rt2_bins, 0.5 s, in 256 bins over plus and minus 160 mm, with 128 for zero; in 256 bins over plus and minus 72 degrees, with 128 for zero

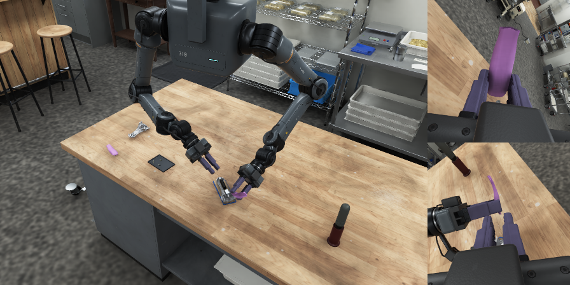R 287 165 196, 22 84 -50, 88 -39 -27, 16. L 293 269 112, 91 -24 -33, 4 -74 67, 30. Base. Camera 1221 581 1077, -73 -33 -59, -42 91 2

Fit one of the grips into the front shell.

0 128 128 128 128 128 128 212 100 65 135 109 121 84 184 128 128 128
